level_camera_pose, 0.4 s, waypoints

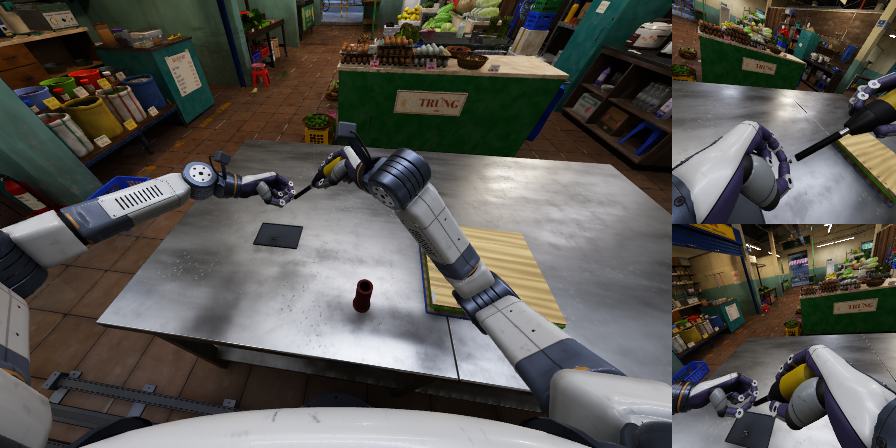R -29 312 428, -71 66 25, 23 -13 97, 27, tips 15 24 124, 23 65 125, 6 67 125, -10 43 56, -22 42 51. L -121 417 460, 77 57 -28, -34 0 -94, 0, tips 18 -41 106, 19 -53 108, 7 -44 65, -10 -42 57, -21 -41 52. Base. Head 0 48. Camera 599, 0 74 67, 100 0 0
R493578357429566525523487597027t500500500i500500500m500500500r500500500l500500500 L470604365577557472466500406000t500500500i500500500m500500500r500500500l500500500 B500500500 E500500

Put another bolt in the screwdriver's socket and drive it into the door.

R493578357429566525523487597012t503529490i498488496m499486494l501499501 Lt500496498i501503499r499500500
